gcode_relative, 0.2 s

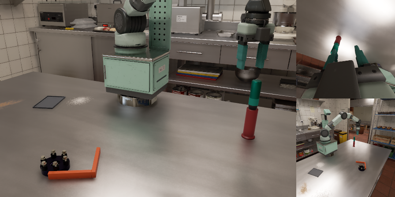R 231 519 288, 0 -1 -100, 63 -78 0, 56. Camera 1084 568 480, -84 -40 -36, -42 91 0

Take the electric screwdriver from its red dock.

G91 G1 X-38.7 Y17.3 Z-10.8
